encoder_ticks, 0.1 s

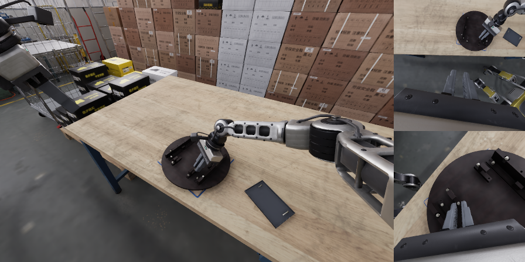R joints 68 32 -95 67 -72 54 -72, 506 -111 43, -4 48 -88, 99 11 2, 11. L joints 111 51 -88 98 -72 86 -6, 475 186 395, 19 -27 -94, -83 -56 0, 17. Torso joints 444. Base. Head -13 40. Camera 123 -19 567, 75 -17 -64, -22 -97 0
2826,2408,963,2814,1226,2668,1224,11,3306,2625,1043,3160,1227,3029,1978,17,444,0,0,2048,1901,2503

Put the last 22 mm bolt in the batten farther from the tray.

2826,2408,963,2814,1226,2668,1224,11,3306,2625,1043,3159,1228,3029,1976,17,444,0,0,2048,1901,2503
